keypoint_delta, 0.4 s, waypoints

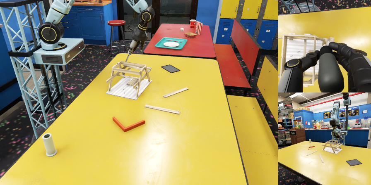R -52 490 1475, -38 90 20, 41 -3 91, 24, tips 0 -21 176, 30 19 177, 0 27 178, -30 107 171. Base. Camera 729, 0 49 87, 100 1 0

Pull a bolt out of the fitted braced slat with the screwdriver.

R492502504512502510500503482t500524490i500480492m500480494r500500500
